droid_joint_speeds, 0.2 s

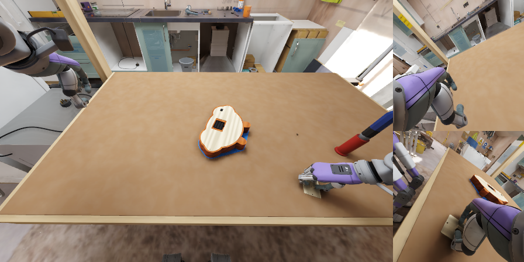R joints 105 93 -112 98 133 -45 -95, 339 -408 760, 0 0 -100, 36 93 0, 9, tips 18 30 106, 18 64 108, 6 43 74, -10 40 66. L joints 144 73 -99 126 68 -86 72, 481 295 1031, 0 0 -100, -94 -35 0, 24, tips 16 -20 106, 17 -74 108, 7 -44 74, -10 -40 66. Torso joints 380. Base. Head 0 50. Camera 179 0 1254, 64 0 -77, 0 -100 0

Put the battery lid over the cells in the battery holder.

[0.00, 0.00, 0.00, 0.00, 0.00, 0.00, 0.00, 0.94, 0.000, 0.018, -0.001, 0.000, -0.018, 0.000, 0.000, 0.000, 0.000, 0.000, 0.000, 0.000, 0.00, 0.00, 0.00, 0.00, 0.00, 0.00, 0.00, 0.76, 0.000, 0.000, 0.000, 0.000, 0.000, 0.000, 0.000, 0.000, 0.000, 0.000, 0.000, 0.000, 0.000, 0.000, 0.000, 0.00, 0.00, 0.00]
